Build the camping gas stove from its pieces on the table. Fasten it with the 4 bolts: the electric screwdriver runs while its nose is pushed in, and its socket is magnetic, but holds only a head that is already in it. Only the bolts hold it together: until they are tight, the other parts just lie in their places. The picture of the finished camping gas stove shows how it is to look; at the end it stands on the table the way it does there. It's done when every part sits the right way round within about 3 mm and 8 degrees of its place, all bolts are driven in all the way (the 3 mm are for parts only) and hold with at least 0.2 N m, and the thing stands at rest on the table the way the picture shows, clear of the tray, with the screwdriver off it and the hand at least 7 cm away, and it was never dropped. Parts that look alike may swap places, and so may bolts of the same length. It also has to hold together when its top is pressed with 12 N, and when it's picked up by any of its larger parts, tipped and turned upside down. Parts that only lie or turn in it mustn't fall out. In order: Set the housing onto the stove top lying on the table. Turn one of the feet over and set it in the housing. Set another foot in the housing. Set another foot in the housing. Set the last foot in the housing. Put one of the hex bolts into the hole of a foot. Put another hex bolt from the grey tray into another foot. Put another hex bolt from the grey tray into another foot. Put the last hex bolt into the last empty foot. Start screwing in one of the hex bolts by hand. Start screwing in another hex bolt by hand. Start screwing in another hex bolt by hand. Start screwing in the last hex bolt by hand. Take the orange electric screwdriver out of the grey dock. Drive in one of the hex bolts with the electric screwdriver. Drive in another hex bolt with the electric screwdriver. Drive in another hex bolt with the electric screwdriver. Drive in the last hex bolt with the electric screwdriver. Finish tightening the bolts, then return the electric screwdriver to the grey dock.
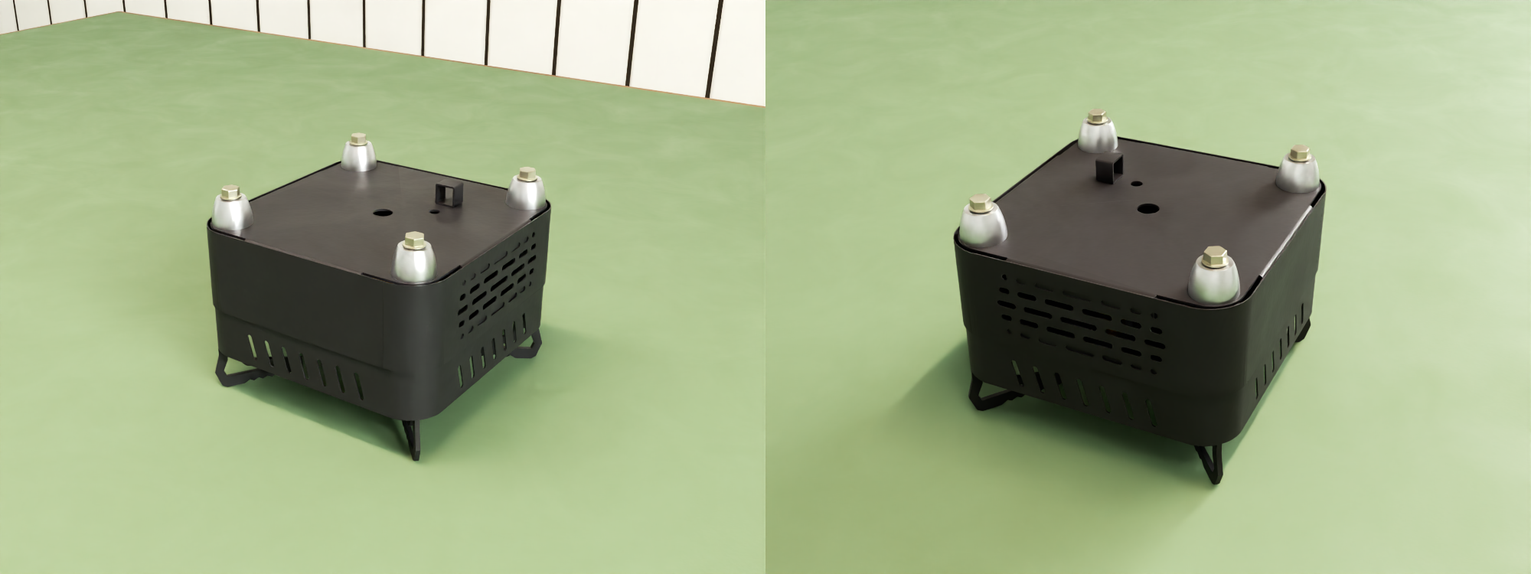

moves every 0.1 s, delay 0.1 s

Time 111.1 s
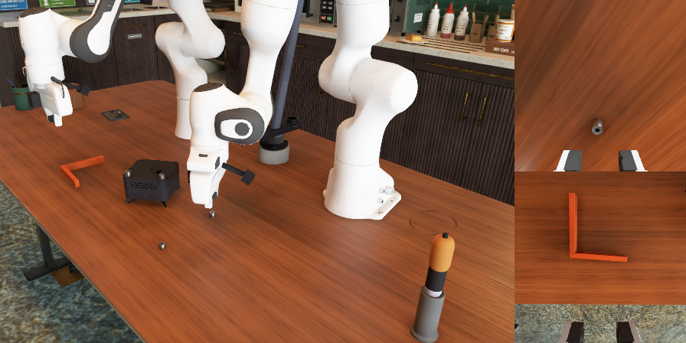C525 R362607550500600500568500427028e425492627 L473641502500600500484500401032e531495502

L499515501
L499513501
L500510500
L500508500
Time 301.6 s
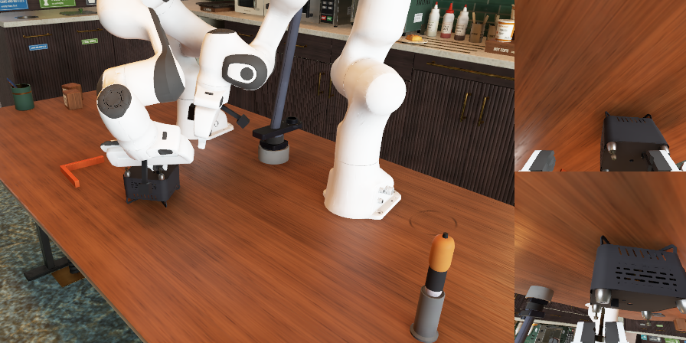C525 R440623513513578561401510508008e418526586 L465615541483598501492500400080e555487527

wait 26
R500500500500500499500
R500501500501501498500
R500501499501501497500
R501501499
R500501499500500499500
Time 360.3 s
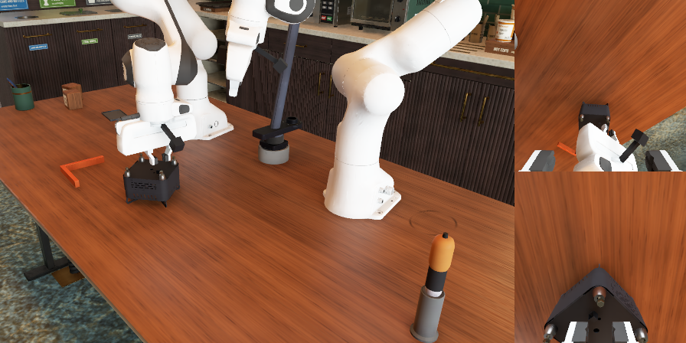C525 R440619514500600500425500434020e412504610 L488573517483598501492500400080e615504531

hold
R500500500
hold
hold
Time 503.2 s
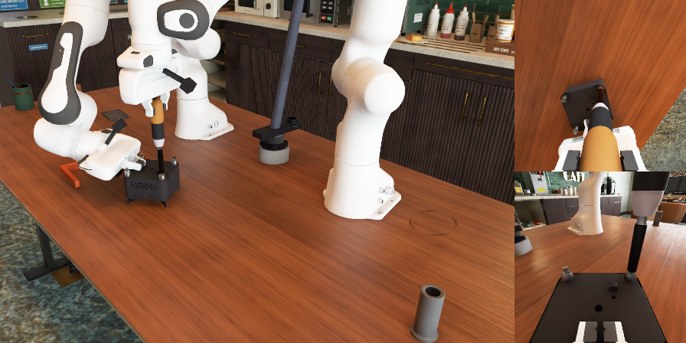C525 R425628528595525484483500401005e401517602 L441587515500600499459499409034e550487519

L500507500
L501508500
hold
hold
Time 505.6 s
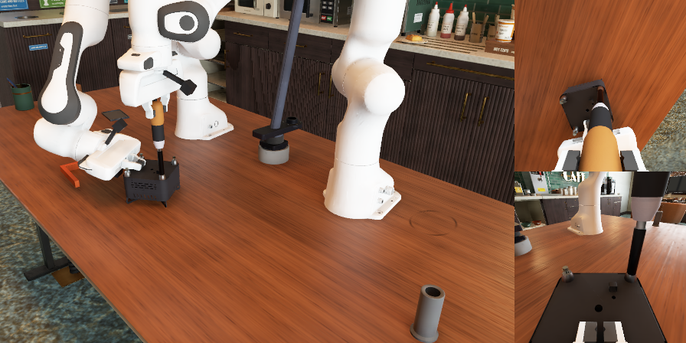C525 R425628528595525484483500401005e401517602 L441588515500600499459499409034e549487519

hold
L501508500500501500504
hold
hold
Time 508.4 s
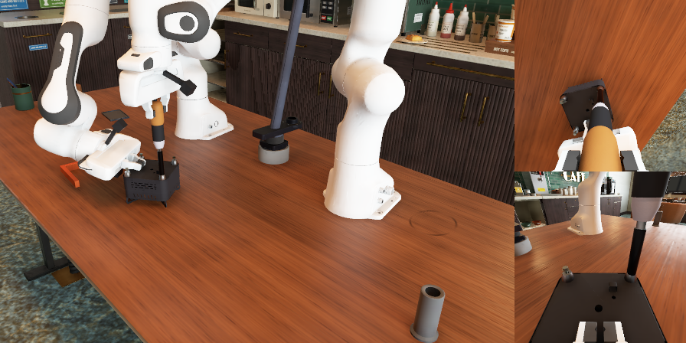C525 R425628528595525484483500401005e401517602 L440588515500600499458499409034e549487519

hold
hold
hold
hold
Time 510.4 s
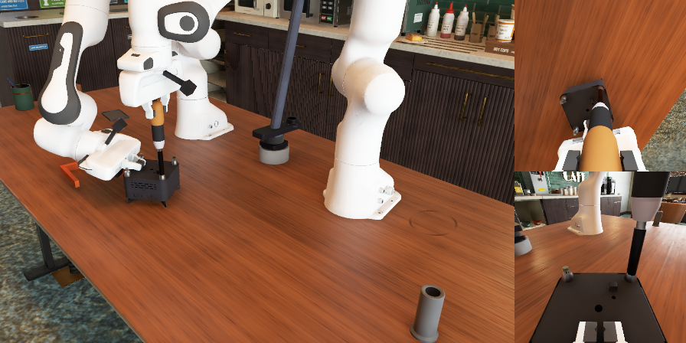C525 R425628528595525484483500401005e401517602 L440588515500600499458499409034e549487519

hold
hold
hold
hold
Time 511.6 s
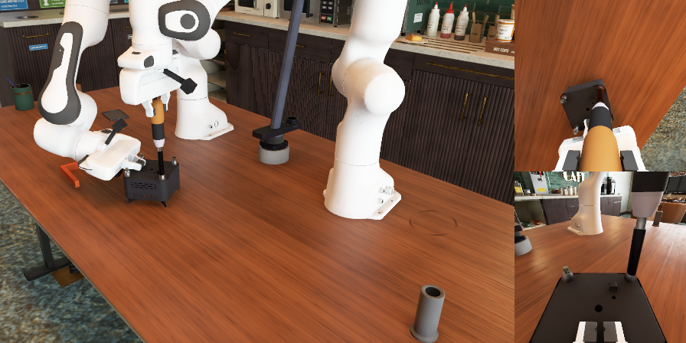C525 R425628528595525484483500401005e401517602 L441587515499600499458498409034e551487520

L500475501
L493472501
L480478501
L468487503
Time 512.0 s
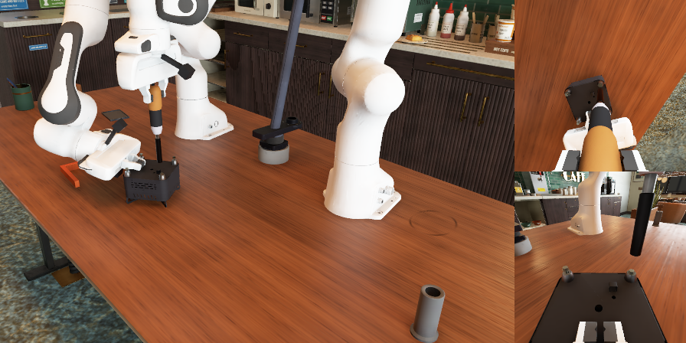C525 R425628528595525484483500401005e401517602 L437577516499600499458499409034e551487520

L459494506
R500504501 L459499508
L469501506
R500505501 L479501503501500501500
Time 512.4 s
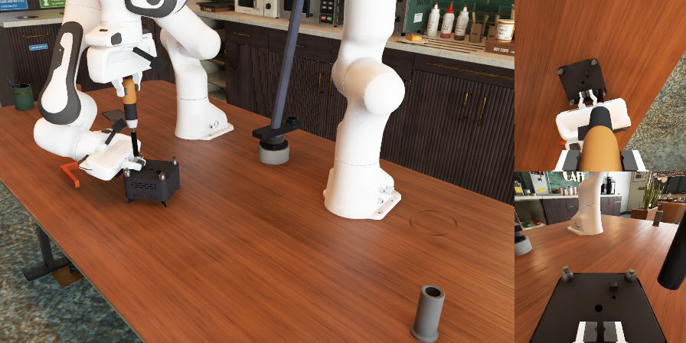C525 R425628528595525484483500401005e401517602 L423576518501600499458500409034e539490518

L487500501
L492501501
hold
hold
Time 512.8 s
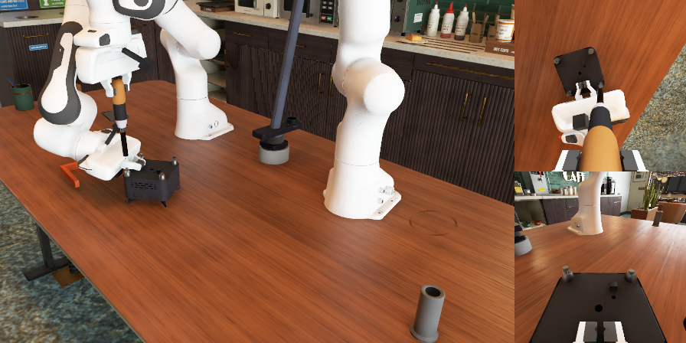C525 R425628528595525484483500401005e401517602 L417576518500600500458500409034e533492517

hold
hold
hold
hold
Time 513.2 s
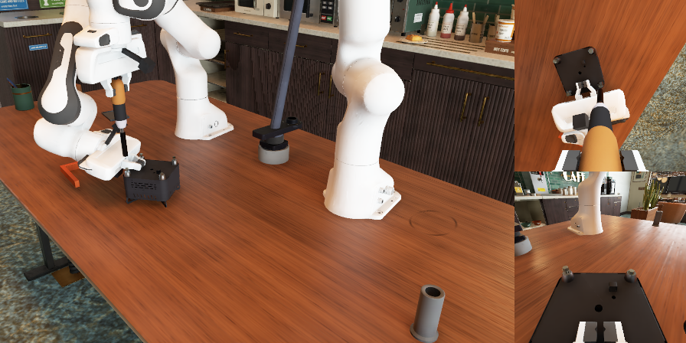C525 R425628528595525484483500401005e401517602 L417576518500600500458500409034e533492517

hold
hold
hold
hold
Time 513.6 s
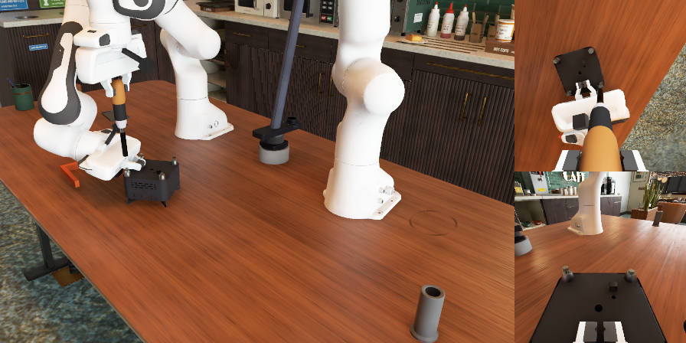C525 R425628528595525484483500401005e401517602 L417576518500600500458500409034e533492517

hold
hold
hold
hold
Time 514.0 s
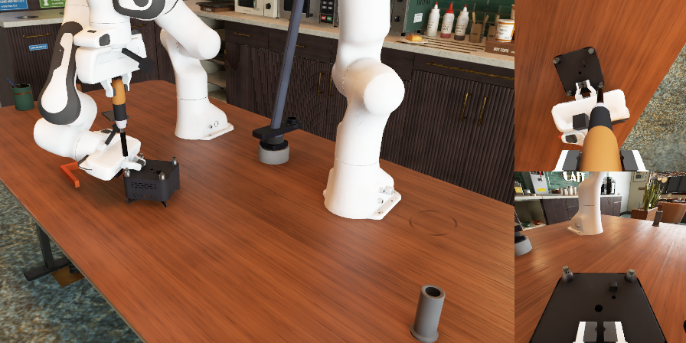C525 R425628528595525484483500401005e401517602 L417576518500600500458500409034e533492517

hold
hold
hold
hold
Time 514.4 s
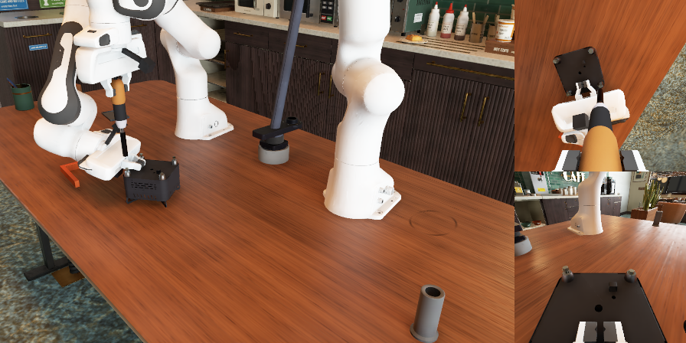C525 R425628528595525484483500401005e401517602 L417576518500600500458500409034e533492517

hold
hold
hold
hold
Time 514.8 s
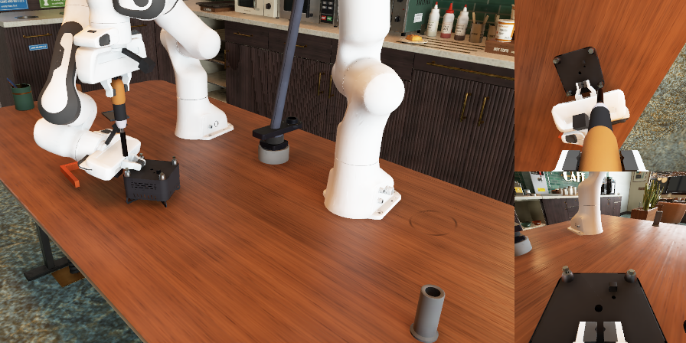C525 R425628528595525484483500401005e401517602 L417576518500600500458500409034e533492517

hold
hold
hold
hold
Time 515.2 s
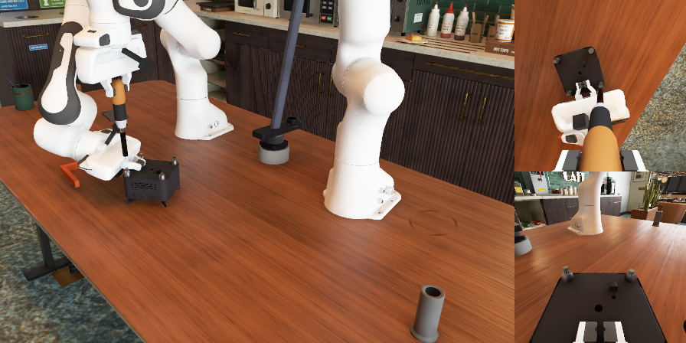C525 R425628528595525484483500401005e401517602 L417576518500600500458500409034e533492517

hold
hold
hold
hold
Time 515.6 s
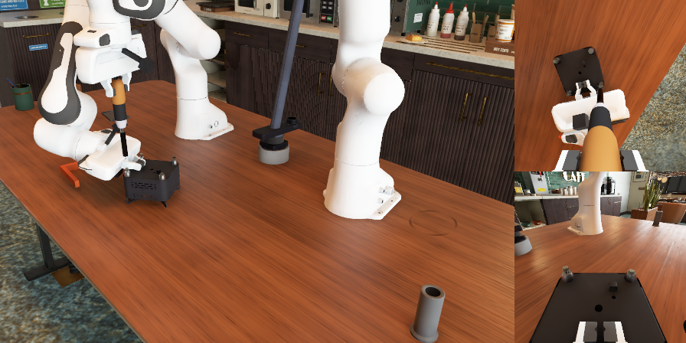C525 R425628528595525484483500401005e401517602 L417576518500600500458500409034e533492517

hold
hold
hold
hold
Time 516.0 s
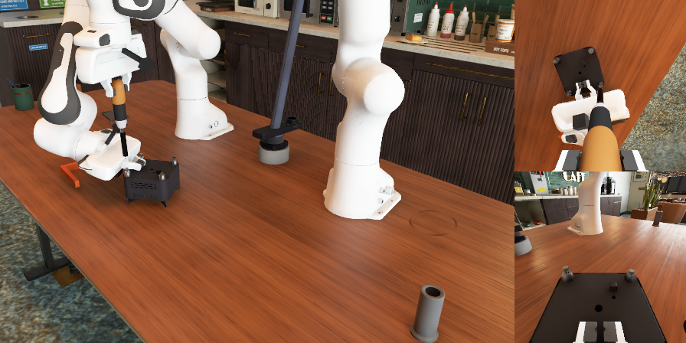C525 R425628528595525484483500401005e401517602 L417576518500600500458500409034e533492517

hold
hold
hold
hold
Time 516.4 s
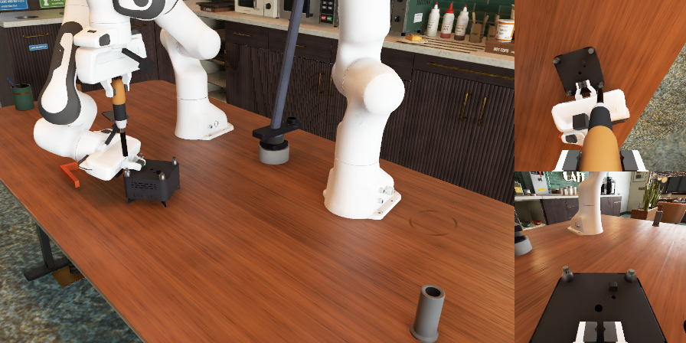C525 R425628528595525484483500401005e401517602 L417576518500600500458500409034e533492517

hold
hold
hold
hold
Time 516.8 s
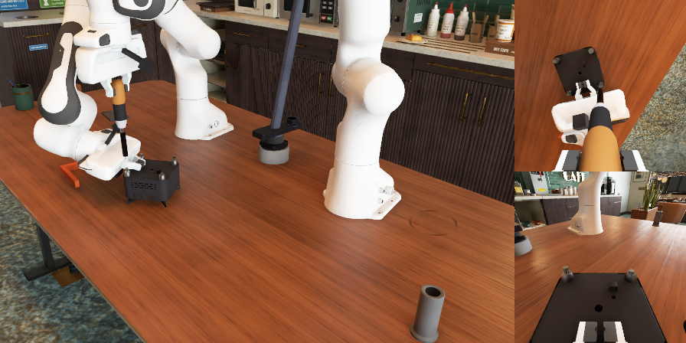C525 R425628528595525484483500401005e401517602 L417576518500600500458500409034e533492517

hold
hold
hold
L500501499
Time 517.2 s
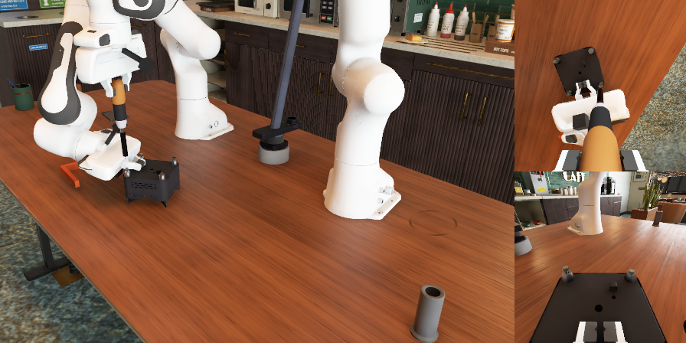C525 R425628528595525484483500401005e401517602 L417576518500600500458500409034e533492517

L500504499
L499508500
L499511501e496502495
L499511501
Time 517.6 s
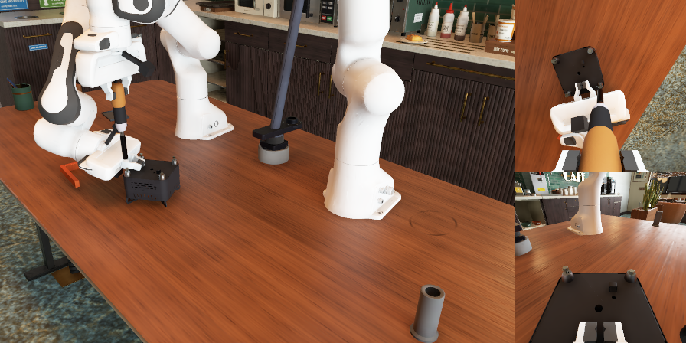C525 R425628528595525484483500401005e401517602 L417579518500600500458500409034e533492517

L499508500
L500505501
L500505501
L500504500
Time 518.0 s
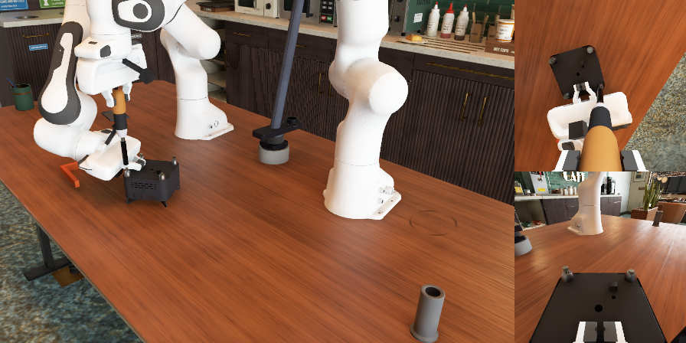C525 R425628528595525484483500401005e401517602 L417583519500600500458500409034e531493515

L500503500
hold
hold
hold
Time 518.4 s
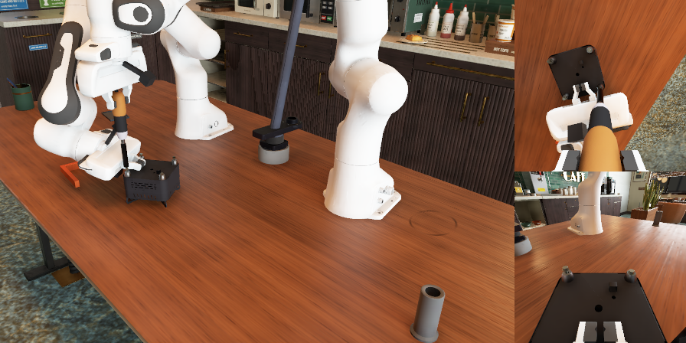C525 R425628528595525484483500401005e401517602 L417584519500600500458500409034e531493515

hold
hold
L500500500
hold
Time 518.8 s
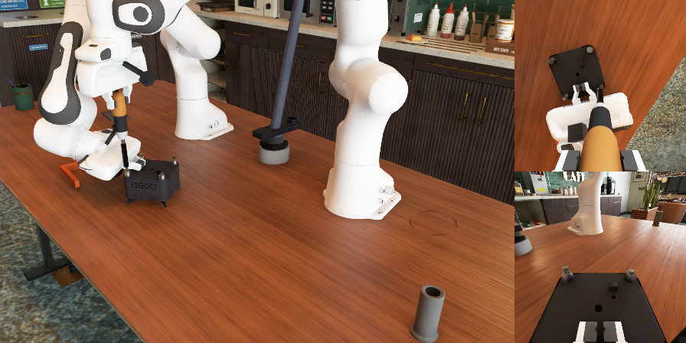C525 R425628528595525484483500401005e401517602 L417584519500600500458500409034e531493515

hold
hold
hold
hold
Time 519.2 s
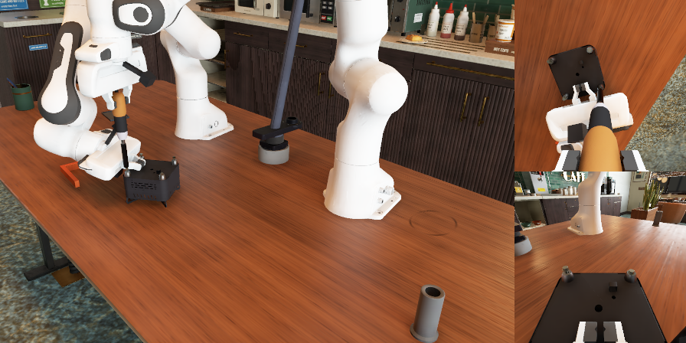C525 R425628528595525484483500401005e401517602 L417584519500600500458500409034e531493515

hold
hold
L501499500
L501499499
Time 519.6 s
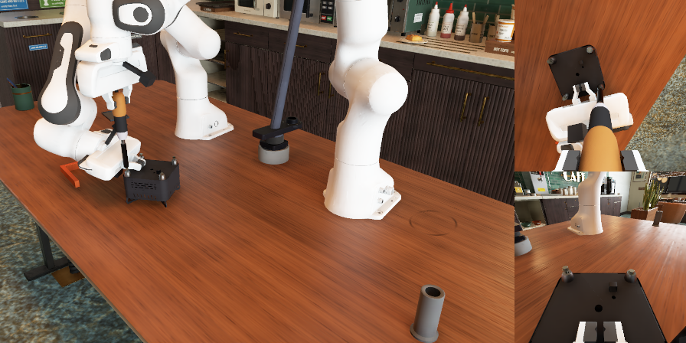C525 R425628528595525484483500401005e401517602 L417584519500600500458500409034e531493515

hold
hold
hold
hold
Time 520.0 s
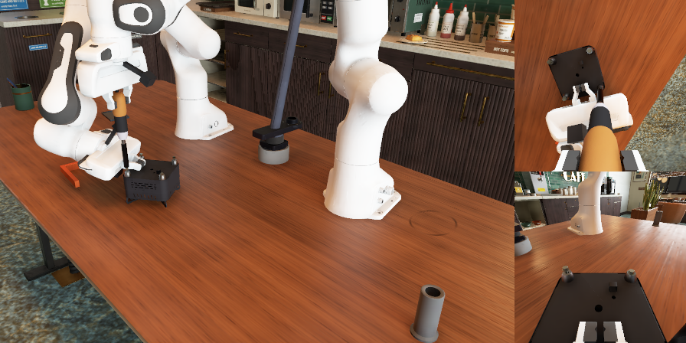C525 R425628528595525484483500401005e401517602 L417584518500600500458500409034e531493515

hold
hold
hold
hold
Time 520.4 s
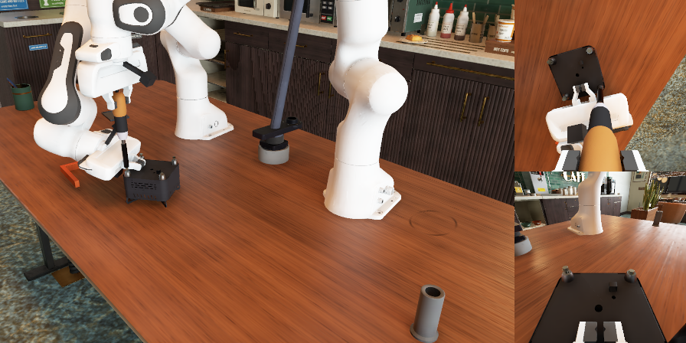C525 R425628528595525484483500401005e401517602 L417584518500600500458500409034e531493515

hold
hold
L500500500
L500503500
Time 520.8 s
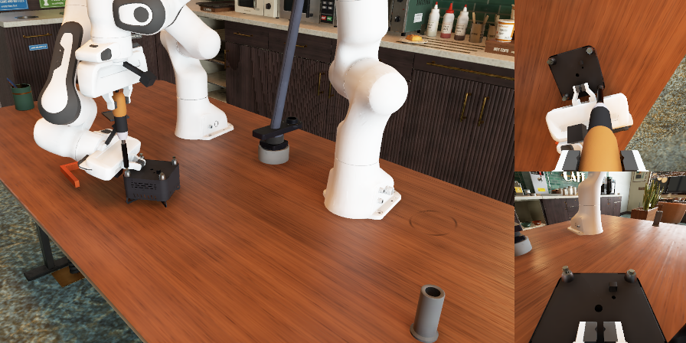C525 R425628528595525484483500401005e401517602 L417584518500600500458500409034e531493515

L500505500
L500506500
L500508500
L501508500
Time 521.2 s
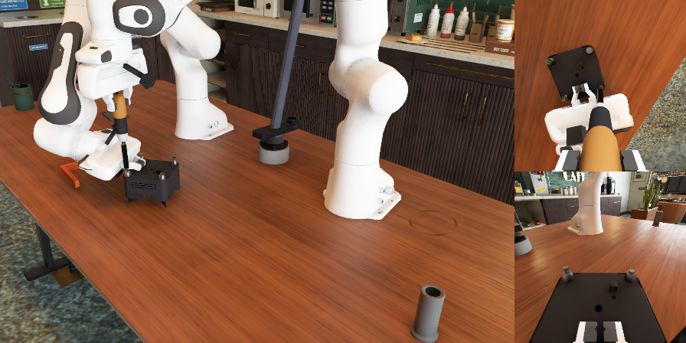C525 R425628528595525484483500401005e401517602 L417586518500600500458500409034e530493515

L501507500
hold
L500507500
hold
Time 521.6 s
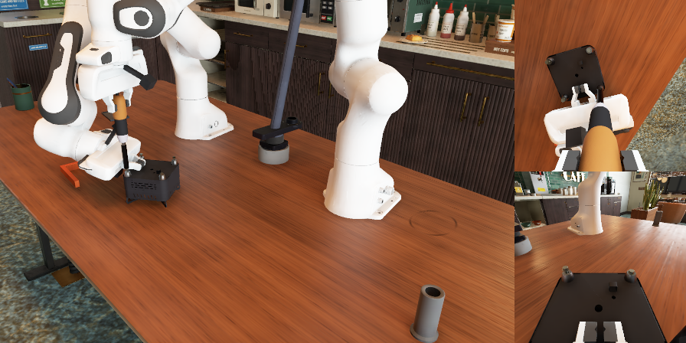C525 R425628528595525484483500401005e401517602 L417586518500600500458500409034e530493515

L501508500
L501508500
hold
hold
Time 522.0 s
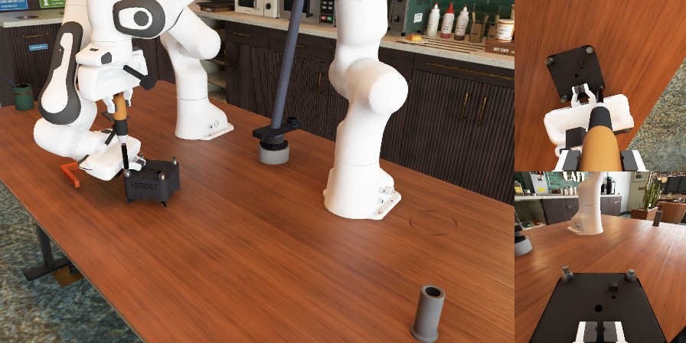C525 R425628528595525484483500401005e401517602 L417586518500600500458500409034e530493515

L501508500
hold
hold
hold
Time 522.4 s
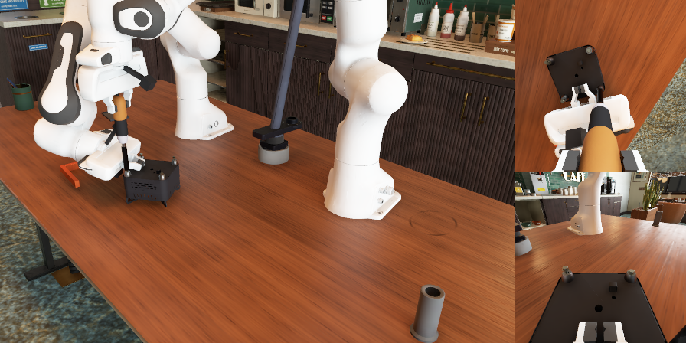C525 R425628528595525484483500401005e401517602 L417587518500600500458500409034e530494515

hold
hold
hold
hold
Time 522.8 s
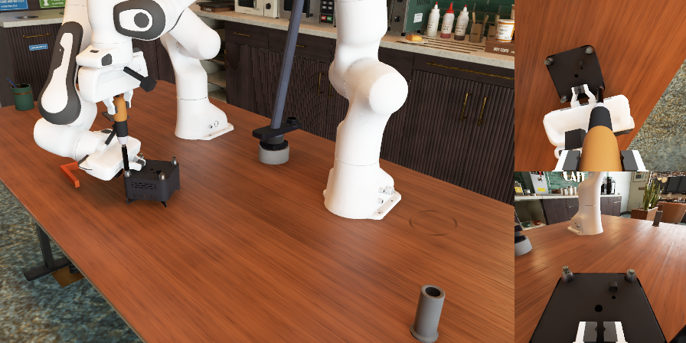C525 R425628528595525484483500401005e401517602 L417587518500600500458500409034e530494515

hold
hold
L500506500
L500507500
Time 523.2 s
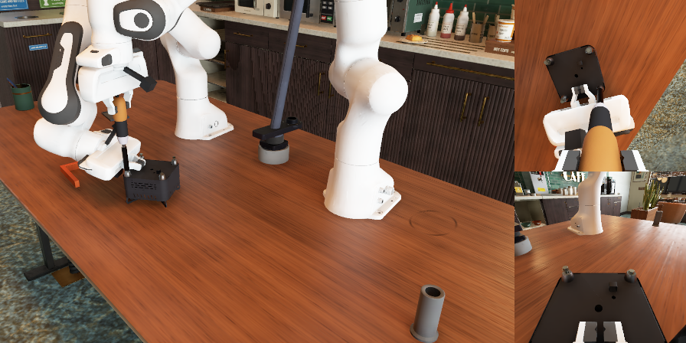C525 R425628528595525484483500401005e401517602 L417587518500600500458500409034e530494515

L501507500
L501507500
L501508500
hold
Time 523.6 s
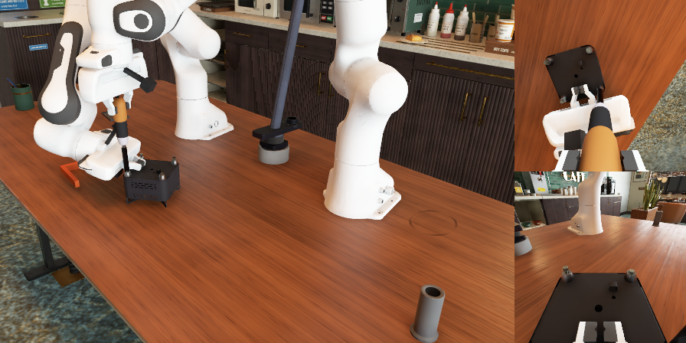C525 R425628528595525484483500401005e401517602 L417588518500600500458500409034e529494515

L501508500
hold
L501509500
hold
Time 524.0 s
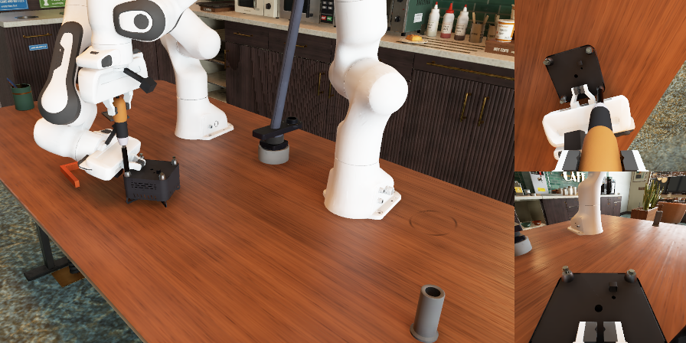C525 R425628528595525484483500401005e401517602 L417588519500600500458500409034e529494515

hold
hold
hold
hold
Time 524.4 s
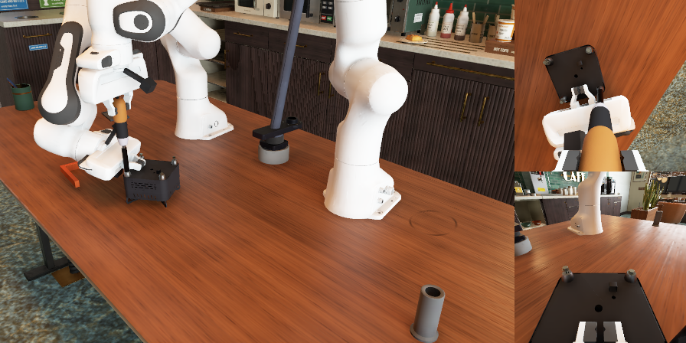C525 R425628528595525484483500401005e401517602 L417588518500600500458500409034e529494515

hold
L501508500
hold
L501509500
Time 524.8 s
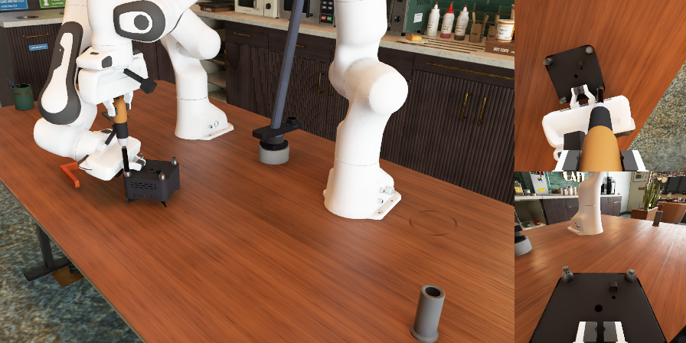C525 R425628528595525484483500401005e401517602 L417588518500600500458500409034e529494515

hold
hold
hold
hold
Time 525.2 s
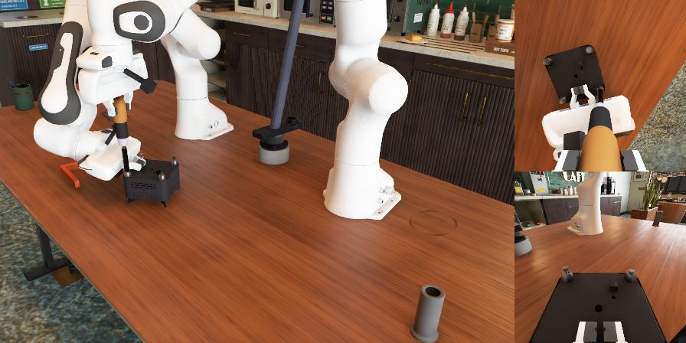C525 R425628528595525484483500401005e401517602 L417588518500600500458500409034e529494515

hold
hold
hold
hold
